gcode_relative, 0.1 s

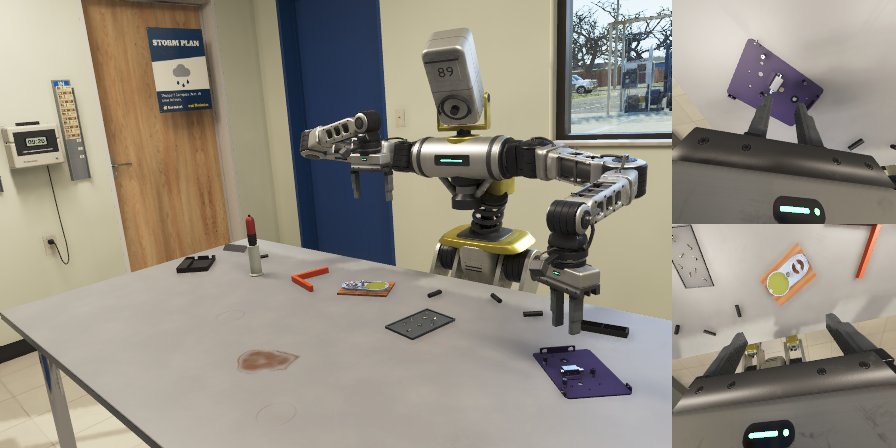R 312 -138 280, 0 0 -100, 0 -100 0, 110. L 480 477 102, 0 0 -100, -43 -90 0, 32. Base. Camera 1416 835 549, -68 -70 -23, -70 71 -9

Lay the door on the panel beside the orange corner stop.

T2 G91 G1 X4.0 Y1.7 Z-9.2 A-0.3 B0.1 C-5.3 S31.8
